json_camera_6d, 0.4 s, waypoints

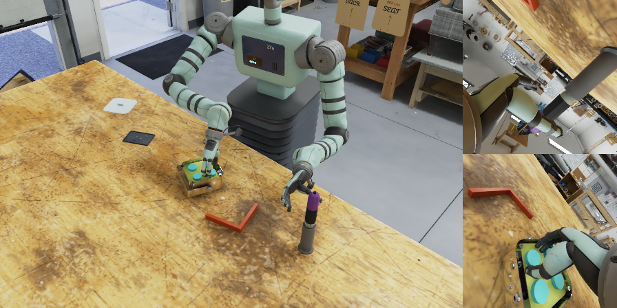R -71 59 1497, 0 81 59, -42 54 -73, 39, tips 13 14 104, 20 65 106, 5 65 105. L 215 146 1240, 33 58 -75, 94 -20 26, 81, tips 12 10 103, 20 -89 104, 6 -90 106. Base. Camera 1026, 0 -79 -61
{"right": {"position": [-0.071, 0.059, 1.497], "rotation": [0.909, 0.248, -0.335, -0.417, 0.536, -0.734], "gripper": 0.039, "thumb": [0.013, 0.014, 0.104], "index": [0.020, 0.065, 0.106], "middle": [0.005, 0.065, 0.105]}, "left": {"position": [0.215, 0.146, 1.240], "rotation": [-0.002, 0.790, 0.614, 0.944, -0.201, 0.261], "gripper": 0.081, "thumb": [0.012, 0.010, 0.103], "index": [0.020, -0.089, 0.104], "middle": [0.006, -0.090, 0.106]}, "base": [0.000, 0.000, 0.000]}

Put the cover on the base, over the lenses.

{"right": {"position": [-0.070, 0.026, 1.472], "rotation": [0.909, 0.247, -0.336, -0.417, 0.537, -0.733], "gripper": 0.039, "thumb": [0.013, 0.014, 0.104], "index": [0.020, 0.065, 0.106], "middle": [0.005, 0.065, 0.105]}, "left": {"position": [0.215, 0.146, 1.240], "rotation": [-0.001, 0.791, 0.612, 0.945, -0.200, 0.260], "gripper": 0.081, "thumb": [0.012, 0.010, 0.104], "index": [0.020, -0.089, 0.105], "middle": [0.006, -0.089, 0.106]}, "base": [0.000, 0.000, 0.000]}
